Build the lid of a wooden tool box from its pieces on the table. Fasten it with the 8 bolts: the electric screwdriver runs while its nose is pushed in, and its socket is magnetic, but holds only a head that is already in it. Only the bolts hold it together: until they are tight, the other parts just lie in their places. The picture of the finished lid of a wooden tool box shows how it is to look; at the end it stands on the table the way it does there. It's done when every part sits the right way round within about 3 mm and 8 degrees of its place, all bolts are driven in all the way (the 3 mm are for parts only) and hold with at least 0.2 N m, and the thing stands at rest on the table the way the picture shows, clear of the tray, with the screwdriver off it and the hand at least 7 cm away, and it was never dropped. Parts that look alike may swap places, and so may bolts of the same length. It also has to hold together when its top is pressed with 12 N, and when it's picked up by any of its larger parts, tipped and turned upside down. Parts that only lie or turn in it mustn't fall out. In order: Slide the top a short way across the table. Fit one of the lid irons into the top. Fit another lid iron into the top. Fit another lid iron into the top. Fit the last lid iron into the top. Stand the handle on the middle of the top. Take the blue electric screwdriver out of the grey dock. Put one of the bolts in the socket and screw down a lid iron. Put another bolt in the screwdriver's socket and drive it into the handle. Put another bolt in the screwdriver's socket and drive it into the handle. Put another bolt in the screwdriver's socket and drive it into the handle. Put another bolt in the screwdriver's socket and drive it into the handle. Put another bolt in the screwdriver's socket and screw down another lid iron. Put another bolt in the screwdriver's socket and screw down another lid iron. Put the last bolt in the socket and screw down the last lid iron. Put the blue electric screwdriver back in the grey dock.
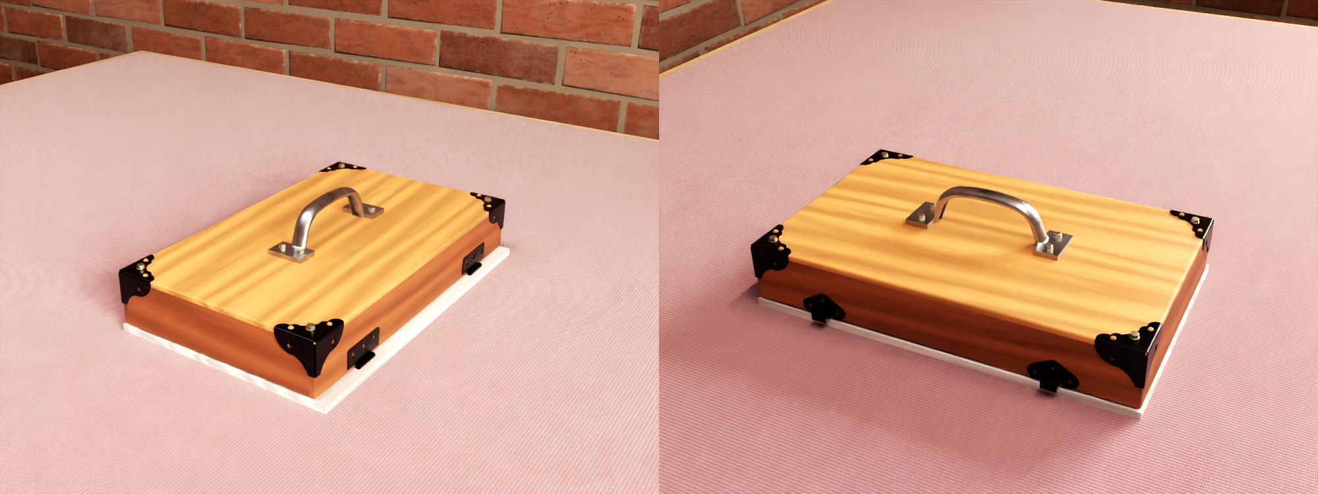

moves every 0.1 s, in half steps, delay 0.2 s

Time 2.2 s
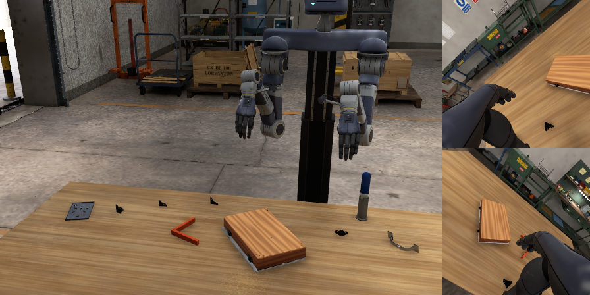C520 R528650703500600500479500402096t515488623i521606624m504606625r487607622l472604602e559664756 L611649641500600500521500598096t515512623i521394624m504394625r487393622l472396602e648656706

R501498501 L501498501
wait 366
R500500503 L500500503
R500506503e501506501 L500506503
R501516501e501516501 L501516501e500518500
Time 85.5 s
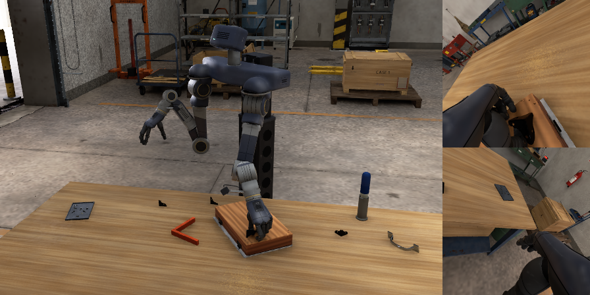C520 R413690788500600500421500438096t515488623i521606624m504606625r487607622l472604602e471703809 L529719603500600500462500593012t517473606i517435608m506456573r490458562l478459557e521696701

L510500509t499506500i499493500r500500502l500501501
L512498511
L510492509r500501501
L508484509r500501501l501501501
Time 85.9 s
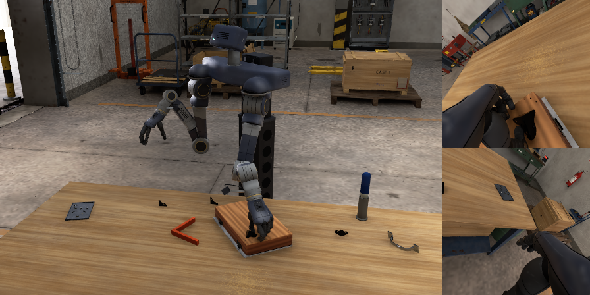C520 R413690788500600500421500438096t515488623i521606624m504606625r487607622l472604602e471703809 L530719605500600500462500593022t516479607i517428608m506456574r490459564l478460558e522696702

L503468505r500501502
L501454501
L501444501
L501444501
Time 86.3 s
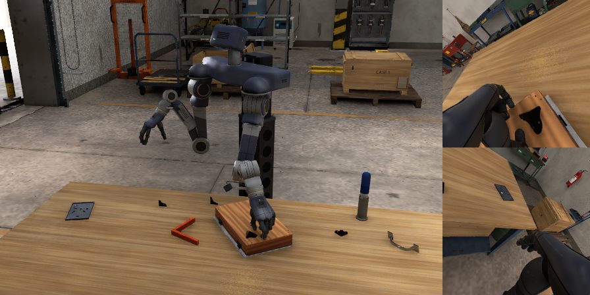C520 R413689788500600500421500438096t515488623i521606624m504606625r487607622l472604602e471703809 L531714606500600500462500593026t516482607i516425608m506456574r490460566l479461560e521696700

L501462501
hold
hold
hold
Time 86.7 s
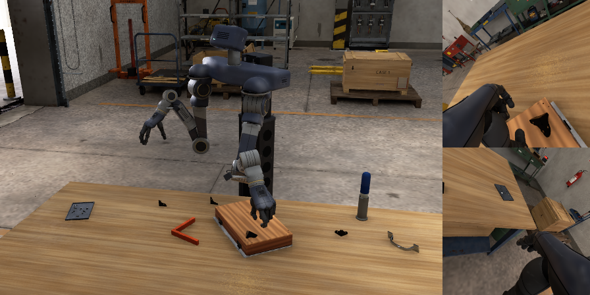C520 R413690788500600500421500438096t515488623i521606624m504606625r487607622l472604602e471703809 L531705606500600500462500593026t516482607i516425608m506456574r490460566l479461560e520694697

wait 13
Lt500501502i500497503m500500502
Lt501507511i501489513m499497518
Lt501518516i503478516m499481539
Lt499526513i504475511m500449546
Lt500522506i506482503m501446532
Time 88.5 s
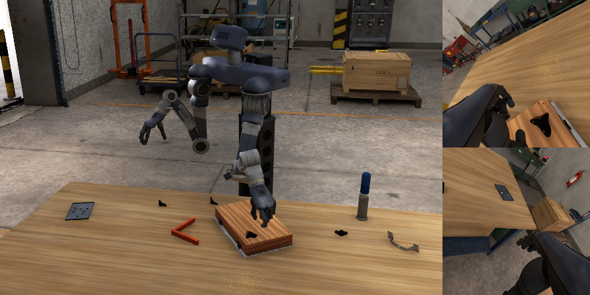C520 R413690788500600500421500438096t515488623i521606624m504606625r487607622l472604602e471703809 L531705606500600500462500593034t517486614i516417617m505456585r490460566l479461560e520694697

Lt500513501i505492500m501463512
Lt499505500m501479501
hold
hold
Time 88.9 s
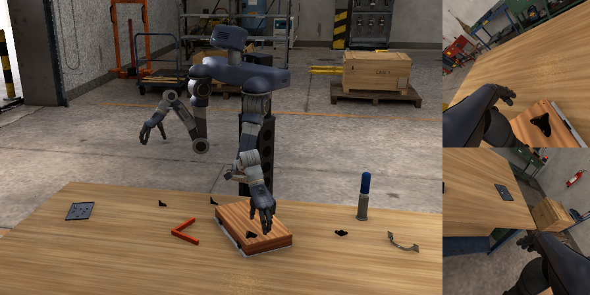C520 R413690788500600500421500438096t515488623i521606624m504606625r487607622l472604602e471703809 L531705606500600500462500593096t517511623i523394624m506402626r490460566l479461560e520694697

Lt499501500
hold
hold
hold
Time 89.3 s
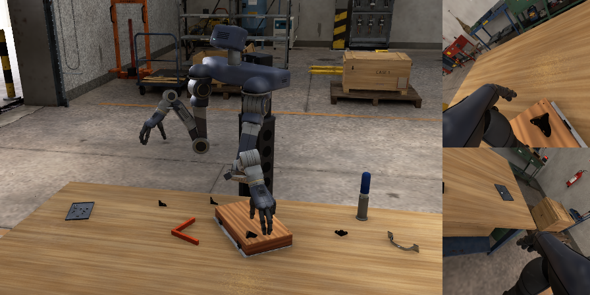C520 R413690788500600500421500438096t515488623i521606624m504606625r487607622l472604602e471703809 L531705606500600500462500593096t515512623i524394624m506393626r490460566l479461560e520694697

Lt500496501i500502501m500503500
L497498503499504499500t500488502i500510501m500511500
L496496504494510497500t500486501i500511501m500512500
L495494503494518497500t500488501i500512500m500511500
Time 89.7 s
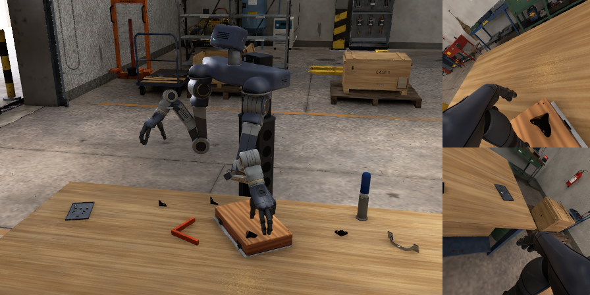C520 R413690788500600500421500438096t515488623i521606624m504606625r487607622l472604602e471703809 L531705606500600500463500593096t515509624i524398625m506397626r490460566l479461560e520694697

L495492503491522498500t500493500i500510500m500512500
L492492503490526499500i500511500m500512500
L490490505489530498500t500499498i500511500m500512500
L490490505489532498500t500492500i500511500m500512500
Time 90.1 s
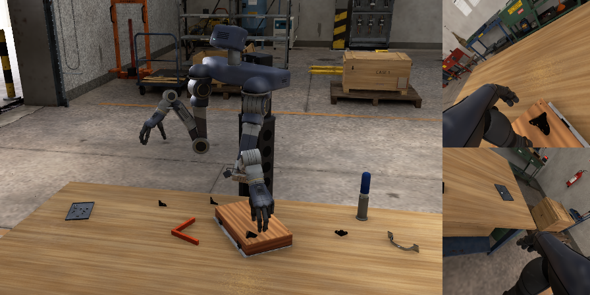C520 R413690788500600500421500438096t515488623i521606624m504606625r487607622l472604602e471703809 L530704606501600494479506597068t515496625i523413626m506413626r490460566l479461560e522696700

L490490505487532499500t500489500i500512500m500512500
L490490505489532501500t500490500i500512500m500513500
L490490505489532501500t500491500i500506500m500506500
L492492503487530502500t500490500i500505500m500505500
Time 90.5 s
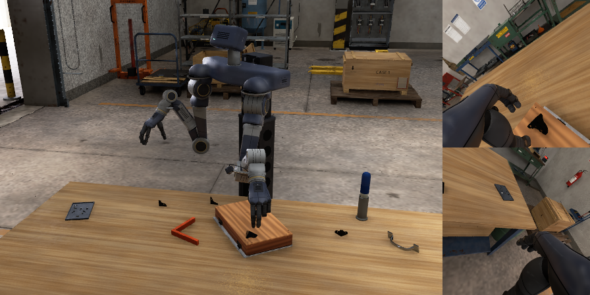C520 R413690788500600500421500438096t515488623i521606624m504606625r487607622l472604602e471703809 L527702606500599485503515599043t515486625i523428626m506428626r490460566l479461560e525698704

L492492503489528503500t500489500i500503500
L492492503492526503500t500494499i500506499m500505499r500500499
L495494503493522502500t502482495i499511497m500510496r500500497l500500498
L496496504493518502500t500498500i500499500m500499500r499500500l501500500
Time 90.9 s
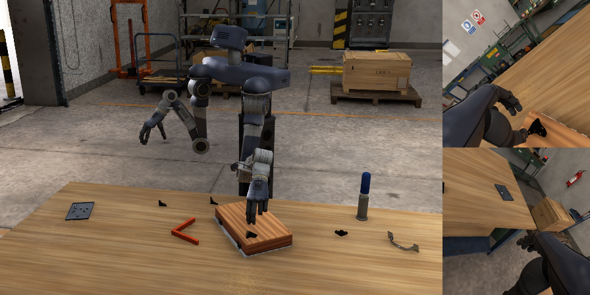C520 R413689788500600500421500438096t515488623i521606624m504606625r487607622l472604602e471703809 L525700606494597478524523594027t515475625i523434625m506434626r490460566l479461560e527699705

L497494503495516503500i500496501r500500501l500500501
L497494503495514503500m500494502l500500501
L497496503496510502500
hold
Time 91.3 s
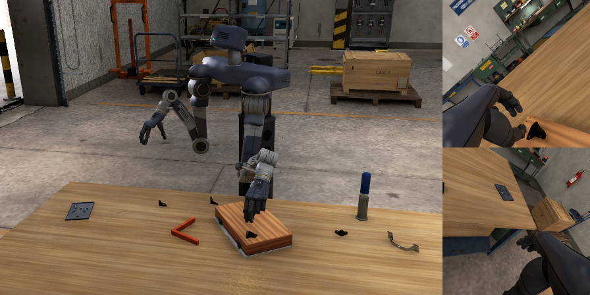C520 R413689788500600500421500438096t515488623i521606624m504606625r487607622l472604602e471703809 L523699606490596474535528589024t515472624i523433625m506433625r490460566l479461560e528699705

hold
hold
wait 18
L501502501500506500500
L501508501500512500500
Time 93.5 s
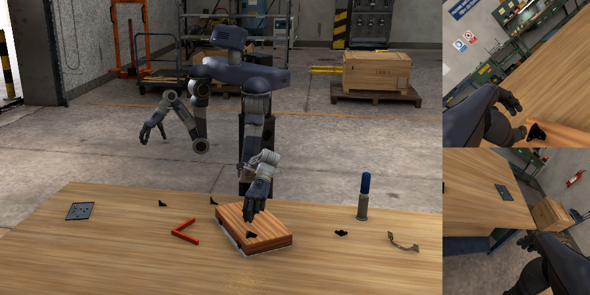C520 R413690788500600500421500438096t515488623i521606624m504606625r487607622l472604602e471703809 L523699606489596474537528589025t515473625i523433626m506433625r490460566l479461560e528699705

L504512501499516501500
L504516504499518501500
L504518504500520503500
L503518503500522503500
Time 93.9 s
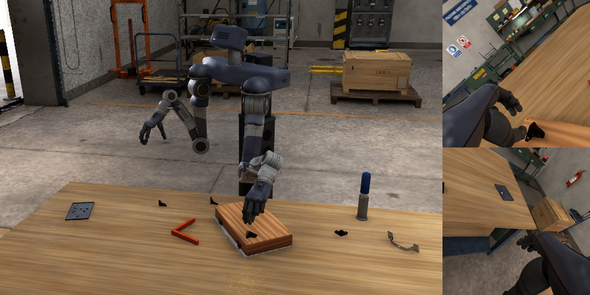C520 R413690788500600500421500438096t515488623i521606624m504606625r487607622l472604602e471703809 L524702607486596475546529584025t515473625i523433626m506433625r490460566l479461560e529699704

L504516501500522500500
L503516503500520500500
L503516503501516501500
L503518503500512503500
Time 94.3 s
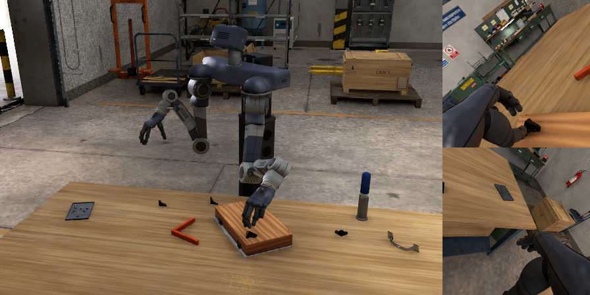C520 R413689788500600500421500438096t515488623i521606624m504606625r487607622l472604602e471703809 L524706607481596478559529576025t515473625i523433626m506433625r490460566l479461560e531698701

L502520504499506501500
L500522503500502500500
L500520503
L501516501
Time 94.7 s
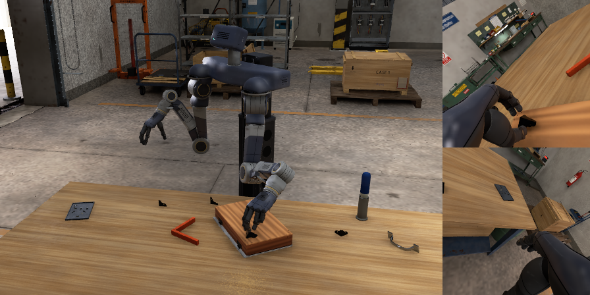C520 R413689788500600500421500438096t515488623i521606624m504606625r487607622l472604602e471703809 L524711607479596479563529572025t515473625i523433626m506433625r490460566l479461560e531698701

L501508501
hold
hold
hold
hold
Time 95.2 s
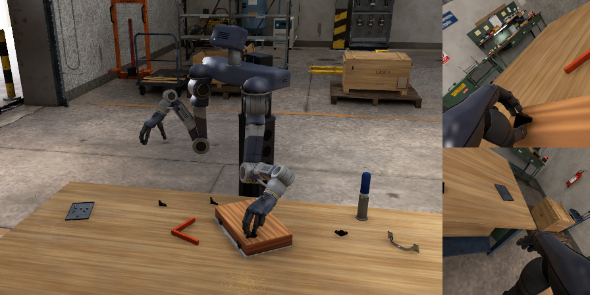C520 R413690788500600500421500438096t515488623i521606624m504606625r487607622l472604602e471703809 L524713607479596479563529572025t515473624i523433626m506433625r490460566l479461560e531698702

hold
hold
Lt500502500
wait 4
Lt500496500i500505500m500505500
L500502503
Lt500496500i500506500m500505500
Lt500497500i500506500m500505500
Lt500501500i500502500m500501500
Lt501493498i500504498m500504498r500500499l500500499
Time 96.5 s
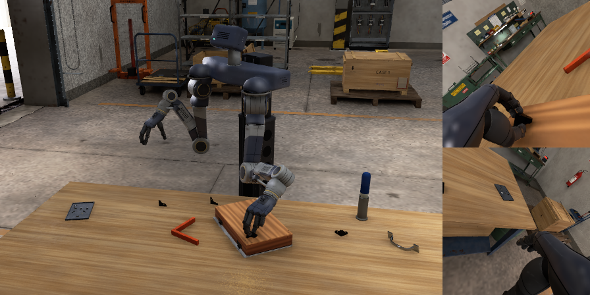C520 R413689788500600500421500438096t515488623i521606624m504606625r487607622l472604602e471703809 L524713607479596479563529572017t515469624i523438626m506437626r490460566l479461560e531698702

Lt501485495i499506497m500507496r500500497l501500497
Lt502480493i499509496m499509495
Lt502482494i498508497m499510495r500500497
Lt502486496m500509497r500500497l501500497
hold
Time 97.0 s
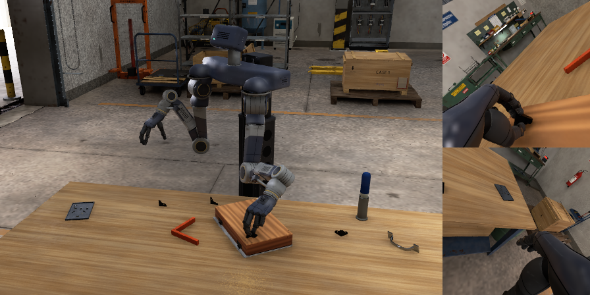C520 R413689789500600500421500438096t515488623i521606624m504606625r487607622l472604602e471703809 L524713607479596479563529572004t516461622i524443624m506441624r490460563l479461557e531698702

Lt501490496i499506498r500500497
Lr500500497l500500498
Ll500500498
Lt501492498i499504499m500505498r500499497l500499498
Lt500495498i499503499m500504498
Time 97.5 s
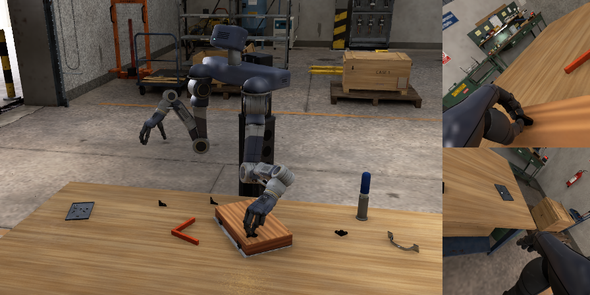C520 R413690788500600500421500438096t515488623i521606624m504606625r487607622l472604602e471703809 L524713607479595479563530572004t516461622i523443624m506441624r491460558l479461553e531698702

Lt500496499m500503499l500499499
Lt500497499i499502499r499499499l500499499
Lt500498500m500502499
Lt500499500i500501500r499499499l500499499
Lr500498499
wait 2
Lt500500499
L500502500t500501500
L500500500
L499498501t500499501i499502500
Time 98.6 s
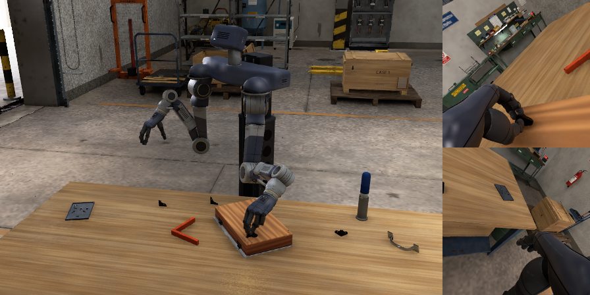C520 R413690788500600500421500438096t515488623i521606624m504606625r487607622l472604602e471703809 L524713607479596479563529572005t516461622i524443624m506441624r490457556l478459551e531698702

L500494503t500498500
L500492503
L500490500
L500488500m500502500
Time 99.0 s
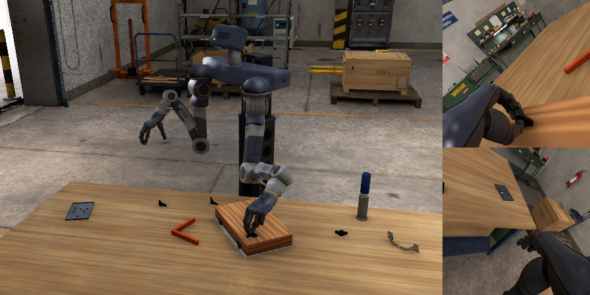C520 R413690788500600500421500438096t515488623i521606624m504606625r487607622l472604602e471703809 L524712607479596480563529572005t515463623i523443625m506442624r490457556l478459551e531698702

L501486501
hold
L500494503
L500498503
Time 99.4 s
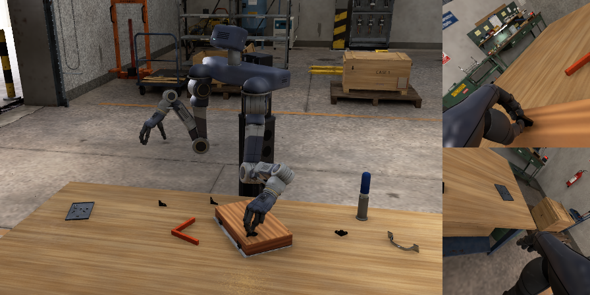C520 R413689788500600500421500438096t515488623i521606624m504606625r487607622l472604602e471703809 L524710607479596479563529572004t515462623i523444625m506442624r490457556l478459551e531698701

hold
hold
hold
hold
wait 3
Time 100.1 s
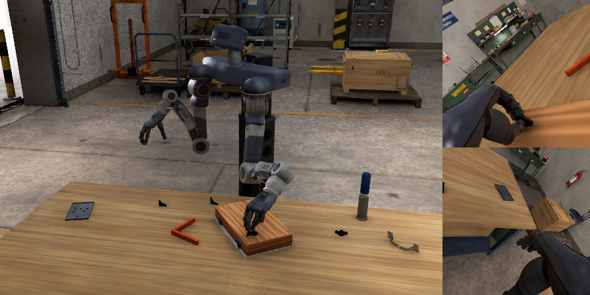C520 R413689788500600500421500438096t515488623i521606624m504606625r487607622l472604602e471703809 L524710607479596479563529572004t515462623i523444625m506443624r490457556l478459551e531698701

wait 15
L500496497503496497500
L498494493508490491500
L494494489513486488500
L492494485518482486500
L492494482520478483500
